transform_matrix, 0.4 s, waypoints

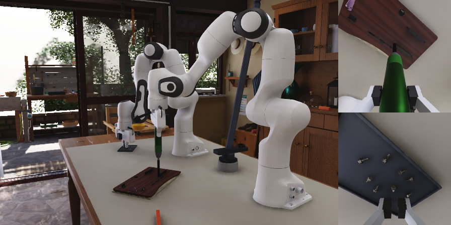R 350 -599 31, 1 0 -100, -18 98 0, 8. L 368 -23 221, 1 0 -100, -25 -97 -1, 33. Camera 863 1145 487, -42 -90 -14, -90 43 -1
right matrix: -0.983 -0.181 0.009 0.350 -0.181 0.983 -0.003 -0.599 -0.009 -0.005 -1.000 0.031; gripper: 0.008
left matrix: 0.968 -0.249 0.013 0.368 -0.249 -0.968 0.004 -0.023 0.012 -0.008 -1.000 0.221; gripper: 0.033

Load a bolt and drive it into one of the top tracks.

right matrix: -0.984 -0.178 0.007 0.350 -0.178 0.984 -0.002 -0.600 -0.007 -0.004 -1.000 0.031; gripper: 0.009
left matrix: 0.971 -0.240 0.009 0.368 -0.240 -0.971 0.001 -0.022 0.008 -0.003 -1.000 0.216; gripper: 0.000
